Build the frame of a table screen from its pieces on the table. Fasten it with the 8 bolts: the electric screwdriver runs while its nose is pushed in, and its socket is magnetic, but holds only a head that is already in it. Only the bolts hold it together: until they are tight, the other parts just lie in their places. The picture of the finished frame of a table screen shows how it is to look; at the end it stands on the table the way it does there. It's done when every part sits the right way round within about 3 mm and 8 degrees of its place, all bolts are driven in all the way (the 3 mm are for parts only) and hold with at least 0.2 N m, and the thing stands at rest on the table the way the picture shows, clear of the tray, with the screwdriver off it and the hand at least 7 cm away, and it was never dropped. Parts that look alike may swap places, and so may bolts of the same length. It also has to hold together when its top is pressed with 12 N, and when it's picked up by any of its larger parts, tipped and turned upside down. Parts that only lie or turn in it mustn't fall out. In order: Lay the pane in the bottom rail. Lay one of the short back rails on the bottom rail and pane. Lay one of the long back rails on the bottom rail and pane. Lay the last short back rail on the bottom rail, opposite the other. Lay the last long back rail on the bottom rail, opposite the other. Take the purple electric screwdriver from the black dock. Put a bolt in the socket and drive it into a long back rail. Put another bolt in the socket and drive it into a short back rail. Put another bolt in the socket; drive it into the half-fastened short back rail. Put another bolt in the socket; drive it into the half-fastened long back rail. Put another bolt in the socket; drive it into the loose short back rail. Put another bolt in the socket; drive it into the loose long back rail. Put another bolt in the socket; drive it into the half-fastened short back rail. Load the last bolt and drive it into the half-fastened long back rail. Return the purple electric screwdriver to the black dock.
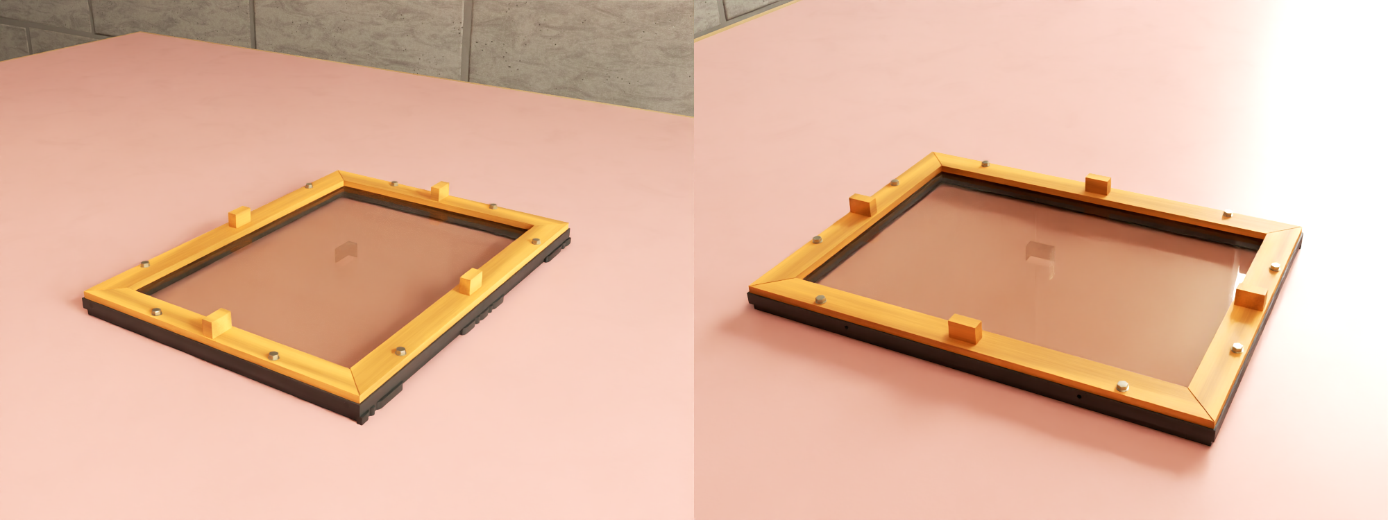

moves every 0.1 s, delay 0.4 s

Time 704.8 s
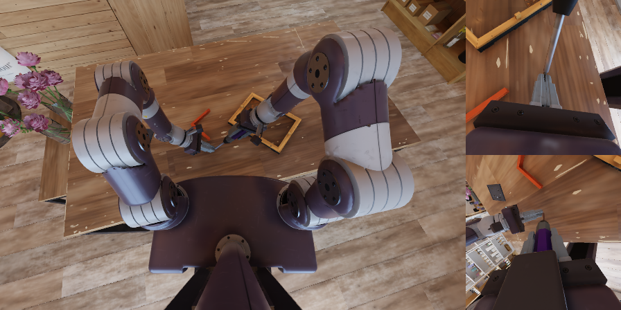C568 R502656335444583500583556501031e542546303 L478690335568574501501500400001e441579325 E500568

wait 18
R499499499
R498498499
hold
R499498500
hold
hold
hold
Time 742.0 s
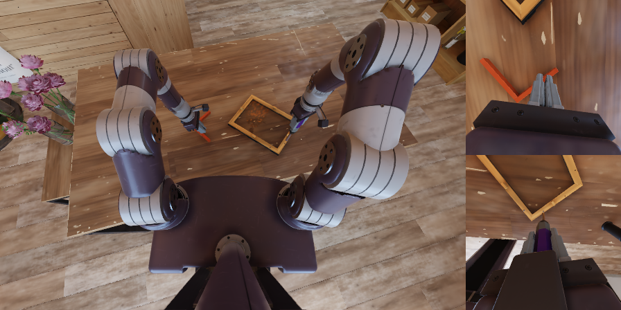C568 R566662351499600501586501551031e558548310 L462697364533594500501500400006e446579335 E500568

L448501501500500507500
L447501502500500508500
L447501503500500508500
L447500503500500507500
L448499502500500507500
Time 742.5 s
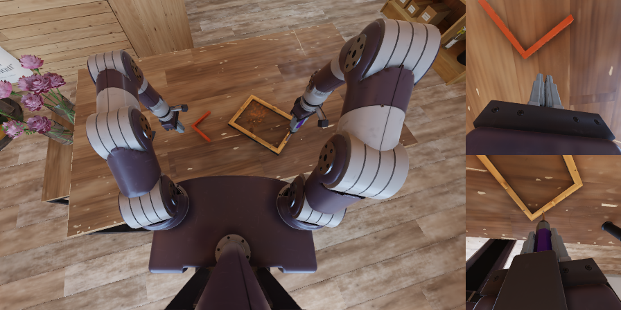C568 R566662351499600501586501551031e558548310 L436698365523597500500500400006e432580334 E500568

L449500501500500508500
L450500500500500508500
L449499501500500507500
L449499502500500507500
L452502502500500507500
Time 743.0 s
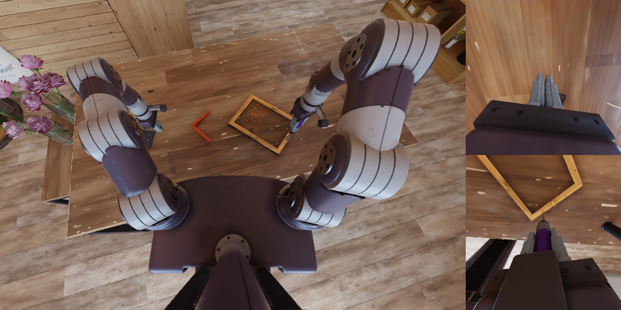C568 R566662351499600501586501551031e558548310 L408698366512599500500500400006e420584332 E500568

L458505502500500506500
L469508501501500505500
L480510500
L489509499500500503500
L496507499500500502500
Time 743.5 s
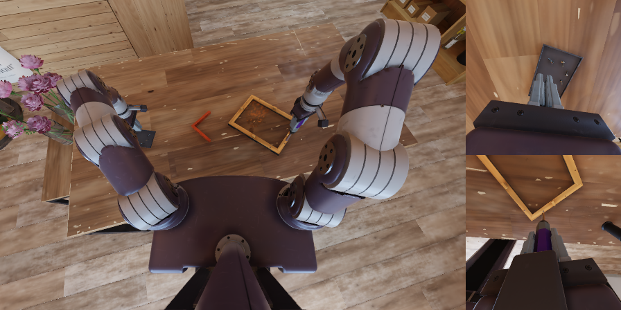C568 R566662351499600501586501551031e558548310 L382699367500600499500499400006e410591329 E500568

L500504499
hold
hold
hold
hold
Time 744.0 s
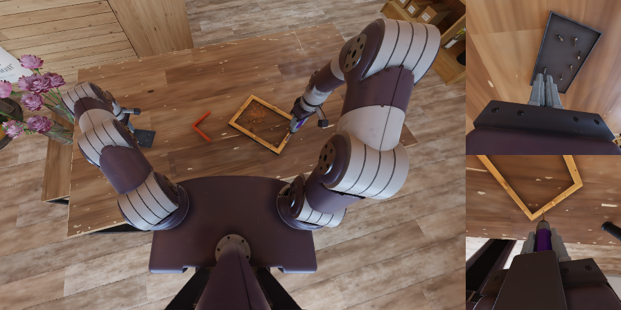C568 R567662351499600501586501551031e559548310 L372704367496600499500499400006e406599328 E500568

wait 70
L500500499
L500502499
L500505499
L500508499501500500500
L500509499
L500508498
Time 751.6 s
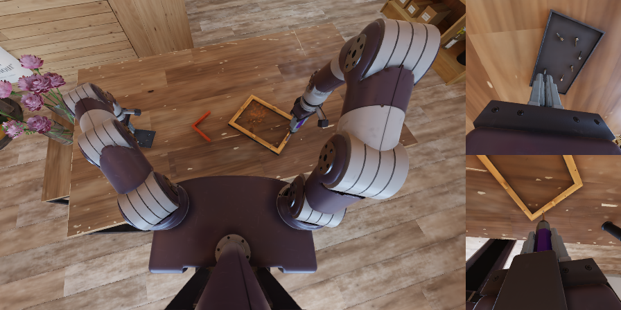C568 R566662351499600501586501551031e558548310 L372705367495600499500499400006e406599328 E500568

L500506498
hold
L500501499
hold
L500500499500499500494
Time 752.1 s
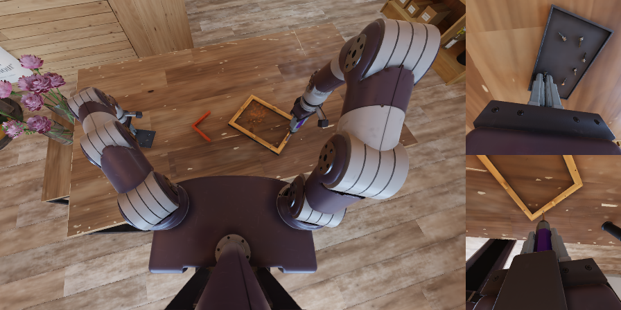C568 R567662351499600501586501551031e558548310 L372710367495600500500500400006e406603328 E500568

hold
hold
hold
hold
hold
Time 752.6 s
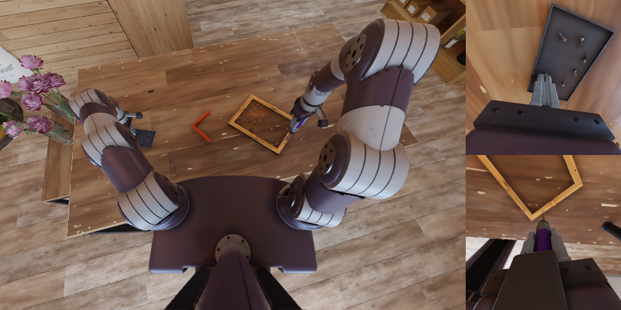C568 R566662352499600501586501551031e558548310 L371710367495600500501500400001e405605328 E500568

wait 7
L501499499
R497498499500501501500 L501497499
R493497498499502502500 L501493499
R486496495499504504500 L503487498
R480496493499505506500 L508483496500500498500
R475495491498506507500 L517480494500500496500
R472495490498507508500 L527479491500500495500
R470495490498508509500 L537481488500500493500
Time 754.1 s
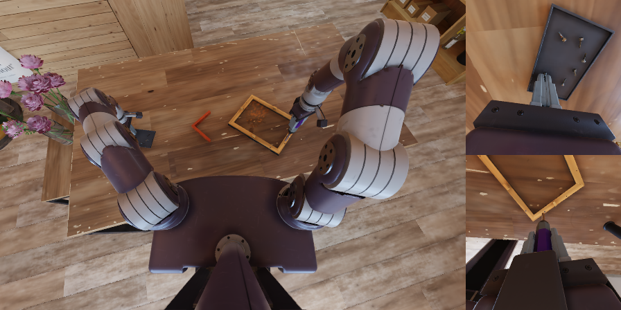C568 R565661351498600500587502549031e558548310 L372709367495600500501500400001e406603328 E500568

R469495490497508510500 L543483486500500490500
R470494491498508509500 L546484485500500489500
R471494491498507509500 L547485486500500489500
R471494490498507510500 L546487486499500489500
R470493491498508510500 L546488485499501489500
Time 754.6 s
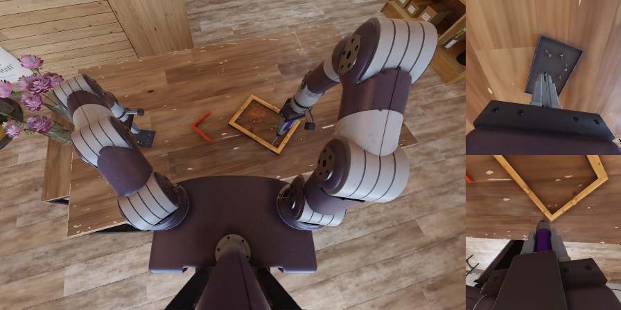C568 R551660347485599498591515538031e555547308 L383700364502600501501501400001e409589327 E500568

R469493491497508509500 L548490484500501488500
R468493491497507509500 L549492484500500488500
R468493491498508510500 L549493484500500489500
R469493491498508510500 L548494484500500489500
R470493490497508509500 L549495484500500488500
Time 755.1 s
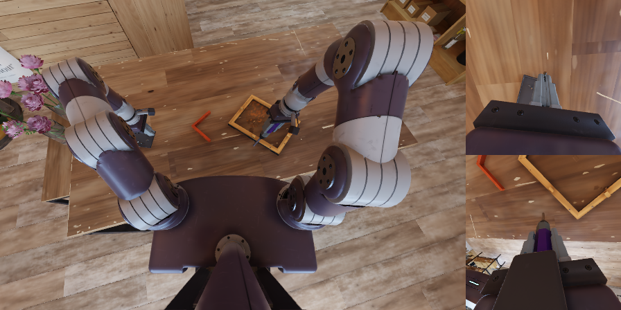C568 R535658343469595497592531524031e551546305 L407693357520598500501500400001e415577326 E500568

R470494490497507509500 L549497484500500488500
R473494492498506508500 L549499485500500489500
R477494494499505507500 L548501485500500489500
R485495495499504505500 L548502484500500489500
R491497496499503503500 L548503483501500489500
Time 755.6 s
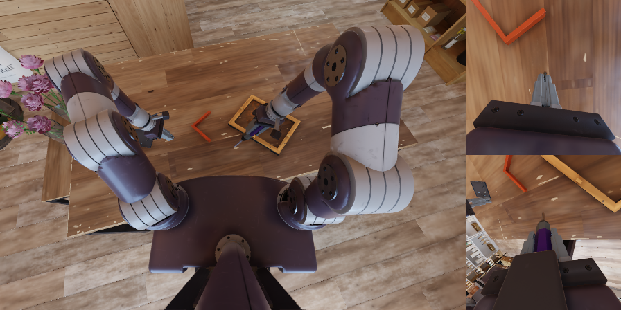C568 R518655339453588498588546509031e547545303 L432690349538592501501500400001e422573325 E500568

L549504484501500489500
R500498498500500501500 L548505485500500489500
L542504487500500490500
L534503489501499492500
L523502492501499494500
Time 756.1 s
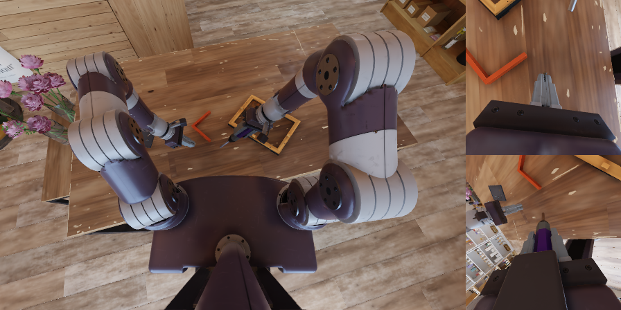C568 R507653336445584500584555500031e544546301 L457691341555584500501500400001e431575326 E500568

L514501494500500496500
hold
L502500498
R500498499500500501500
hold
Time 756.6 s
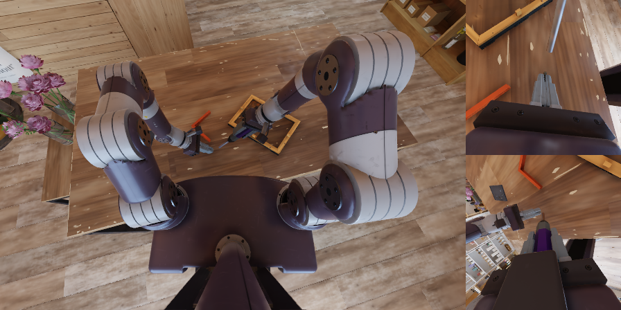C568 R507653336445583500583555500031e544546300 L477694335567575501501500400001e439582328 E500568

hold
hold
hold
hold
hold
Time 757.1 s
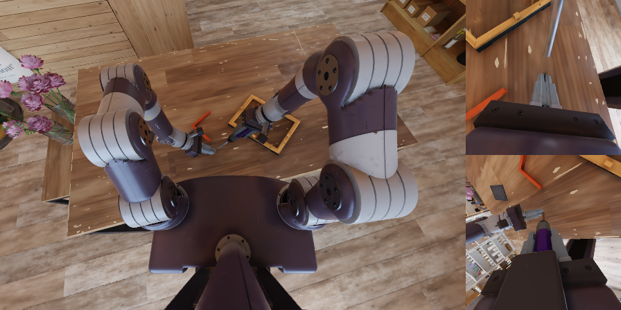C568 R507653336444583500583556500031e544546301 L479694334568573501501500400001e440583328 E500568

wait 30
R500499499
R499501498
R497504498
R494507497
R492508496
R493507496
R495506497
R497504498 L500498499
R498502499
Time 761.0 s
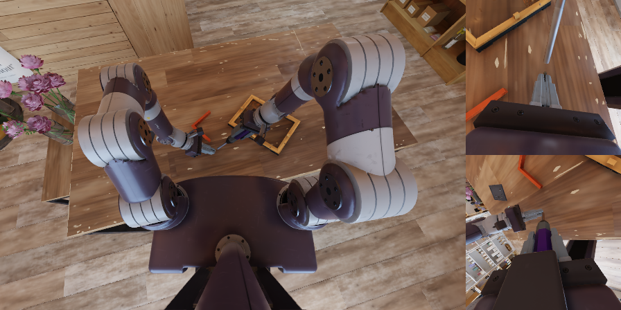C568 R504656335444583500583556500031e543547302 L479694334568573501501500400001e440583328 E500568

R499501500
hold
R500500499
hold
hold
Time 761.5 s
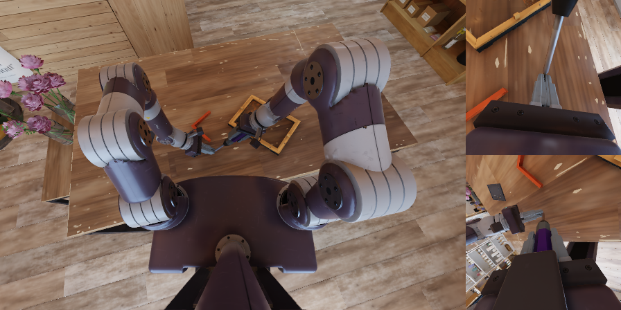C568 R502660335444583500583556500031e541550303 L478694334568573501501500400001e440582328 E500568

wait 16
R499499499
hold
R499499499
R499499499
hold
R499499499
hold
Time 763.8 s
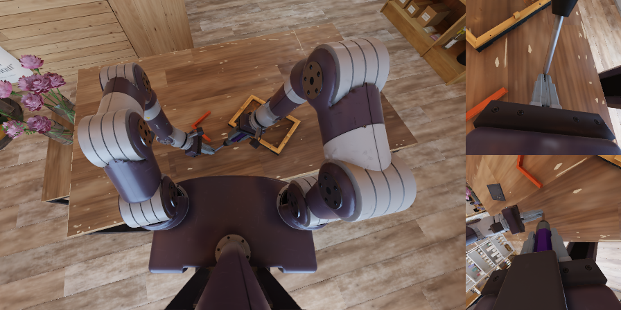C568 R502660335444583500583556500031e541550303 L478694334568574501501500400001e440582328 E500568

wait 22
R500498498
hold
R499499499
hold
L501499500
hold
hold
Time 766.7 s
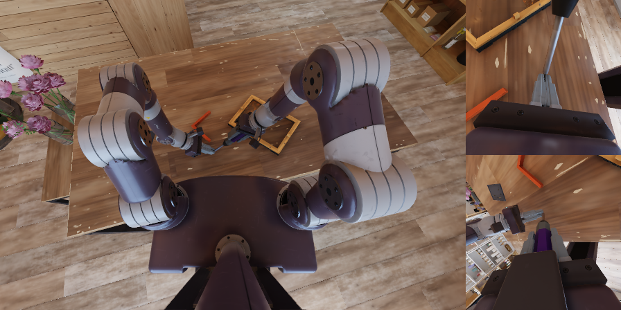C568 R502659335444583500583556500031e541550303 L479694334568573501501500400001e440582328 E500568

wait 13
R500499499501499501500
R500499499505493501500
R500499499508487501500
R500499499510484501500
R500499498511484501500
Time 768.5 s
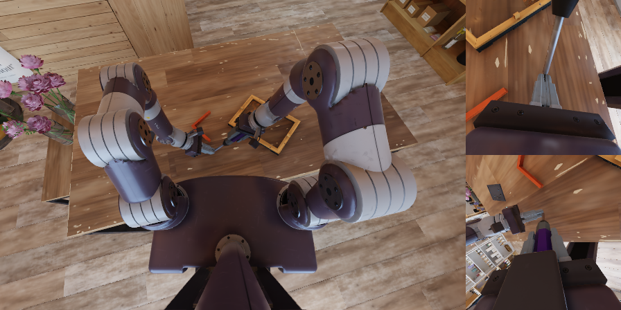C568 R502659335445583500583555500031e541550303 L479694334568573501501500400001e440582328 E500568

R499499498511484501500
R499499499511483500500
R500499499511483501500
R501499499511484501500
R500499499511484501500
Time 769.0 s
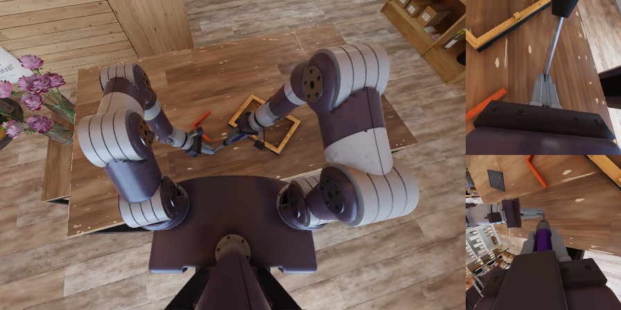C568 R502660335444583500580554526031e542551302 L479694334568573501501500400001e440582328 E500568

R500499498511484500500
R500499499511484500500
R500499499511484500500
R500499499511483500500
R500499499511484501500
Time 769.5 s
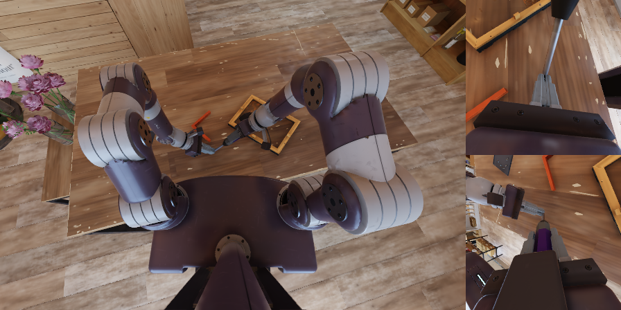C568 R501660335444583500567545559031e542553300 L479694334568573501501500400001e440582328 E500568

R500499499511484501500
R500499499510485500500
R500500498506491500500
hold
R500499499
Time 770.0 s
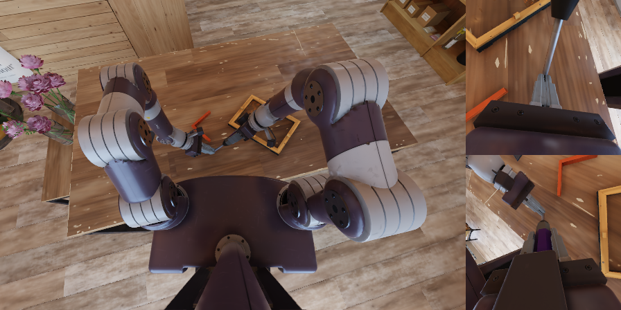C568 R501660335444583500545531584031e542554298 L479694334568573501501500400001e440582328 E500568

R500499499
Re501505496
Le499501504
hold
R500499499500499500500
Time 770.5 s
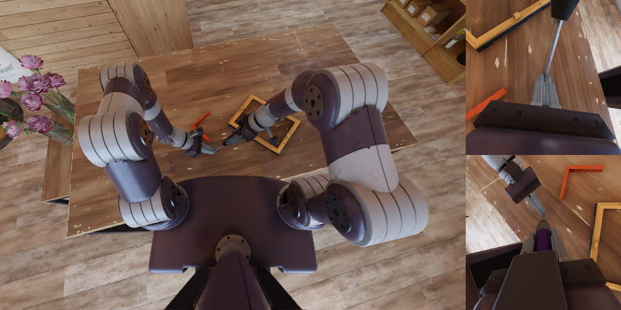C568 R501660335444583500532522592031e542555297 L479694334568573501501500400000e440582328 E500568

hold
hold
hold
hold
hold
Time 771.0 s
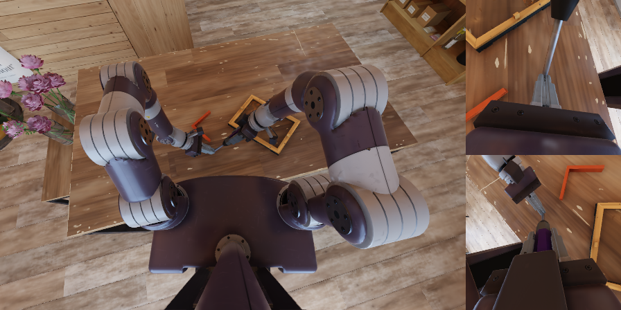C568 R501660335444583500532522592031e543555297 L479694334568573500501500400000e440582329 E500568

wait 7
L501500499501500500515
L501500499501500500508
L500499499
hold
hold
R501497499
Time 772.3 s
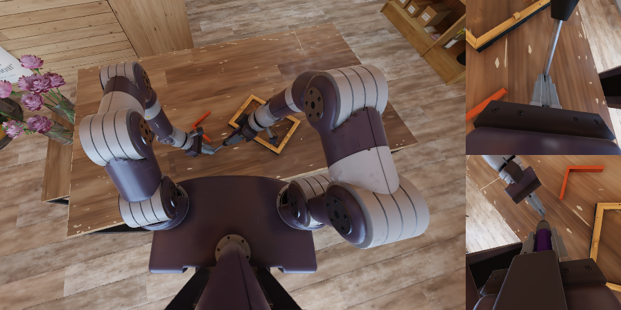C568 R501660335444583499532522592031e543555297 L479694334568573501501500400013e440582329 E500568

Re500497503
R502497499
R503495499
R505492499e502493501
R508487499500501500500
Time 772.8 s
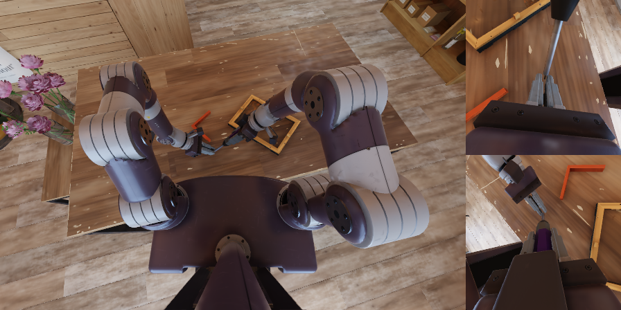C568 R501660335444583499532523592031e543555297 L479694334568573501501501400009e440582329 E500568

R513484501499502499500e505485500 L501499500
R518481505499504498500 L504500500500500500500e503501499
R523479510498506497500e508480504 L510500502
R528479513497507496500 L518500504500500501500
R532480515497508495500 L528501509
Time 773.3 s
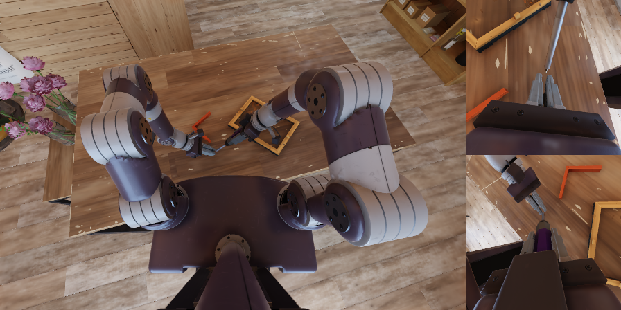C568 R504659335444583500533523592031e543554297 L479696334568573501501500400009e440585330 E500568

R534482515497509495500 L537503511500500502500
R534482516496509494500 L542502513
R535484517496509493500 L545502514501499502500
R535488518496510493500 L545502515501499503500
R536491518497510493500 L546502515501500502491
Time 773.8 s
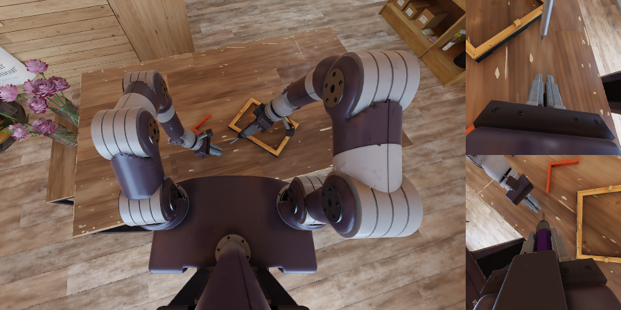C568 R518653341450587502545524586031e548549297 L488702338567574500501500400009e447590331 E500568

R537494519497509492500 L547502514501500502500
R538497519497508491500 L548501514501500502500
R538501519497508491500 L547500514500500502500
R537505518497508491500 L546500514500500502500
R536508517498508491500 L545500515501499502500
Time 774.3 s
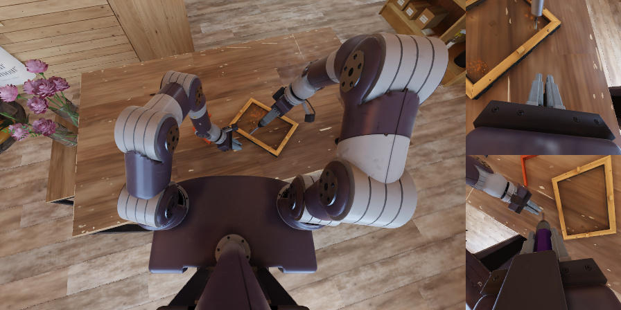C568 R537647351462592503562523575031e552545299 L512704346564577500501500400000e469591331 E500568

R536511517498508491500 L544501515
R535514517498508491500 L543502515501500501500
R534517517499507490500 L540504514501500502500
R532520516499507490500 L533505511
R530521514500506491500 L524507508501499501500
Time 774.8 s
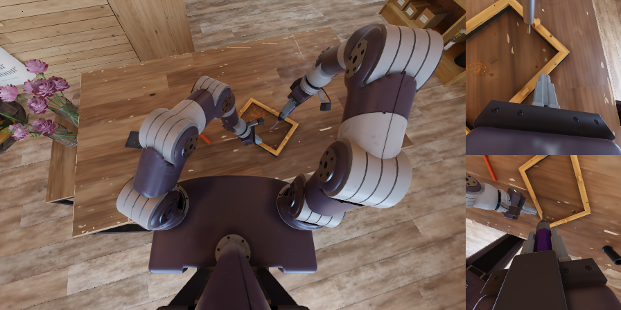C568 R557650361477597502575516564031e557548307 L537705353560580500501500400000e487595329 E500568

R526521512500505492500 L513509505
R520520508500504494500 L506510502
R513518505500503496500 L501509500
R508514503500502497500 L499506500
R503508501 L499503500
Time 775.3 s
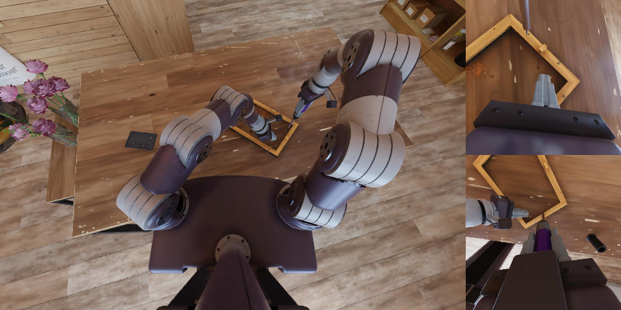C568 R574661370493600501584505554031e562557317 L554709359557582500501500400000e498603328 E500568

R500504499 L499502499
hold
hold
L499502499
hold
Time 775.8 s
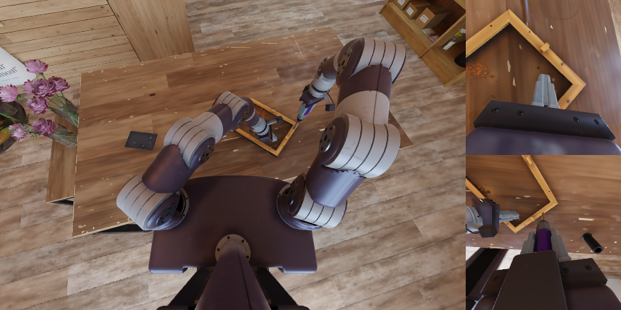C568 R580670372499600500586501551031e565564323 L555713360558582501501501400000e499608328 E500568

hold
hold
hold
hold
hold
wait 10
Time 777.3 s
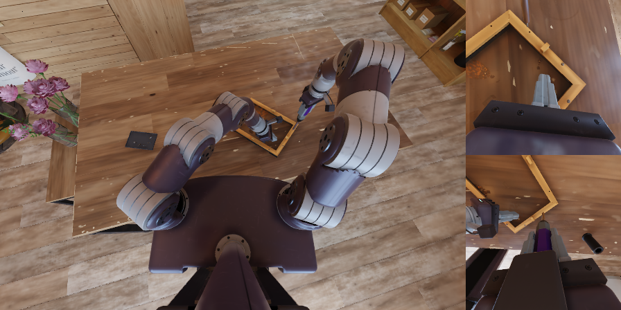C568 R580670372499600501586501551031e565565323 L556713360558582501501501400000e499608329 E500568

hold
hold
hold
hold
hold
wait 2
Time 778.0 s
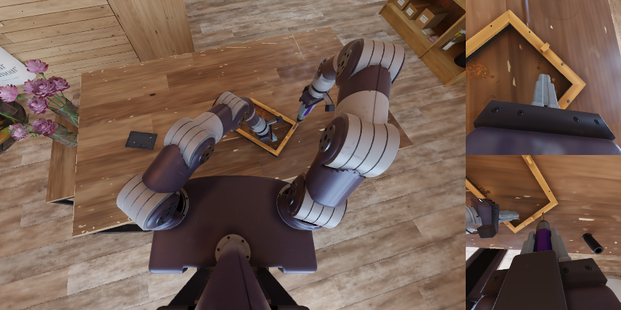C568 R580670372499600501586501551031e565565323 L556713360558582501501501400000e499608329 E500568

hold
hold
hold
hold
hold
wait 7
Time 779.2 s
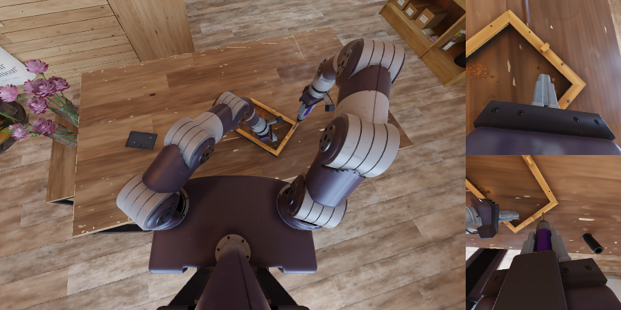C568 R580670372499600501586501551031e565565323 L556713360558582501501501400000e499608329 E500568

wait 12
R499499499
R500501499
R500503498
R500505498
R500505498
R500504498
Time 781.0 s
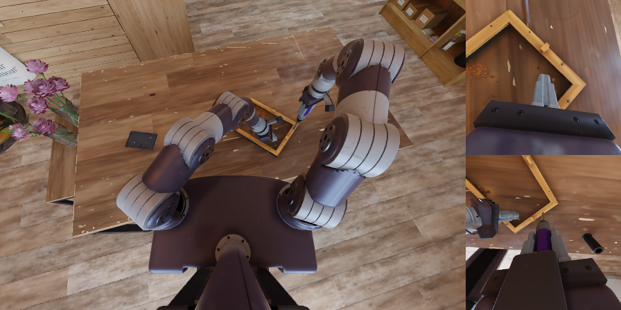C568 R580670372499600500586501551031e565565323 L556713360558582501501501400000e499608329 E500568

R500502499
R499501499
R499500499
hold
hold
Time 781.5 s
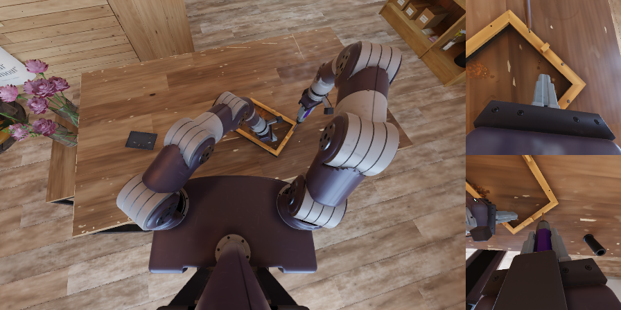C568 R580674372499600500586501551031e566567324 L556713360558582501501501400000e499608329 E500568

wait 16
R499499500
hold
R498499500
R499499499
hold
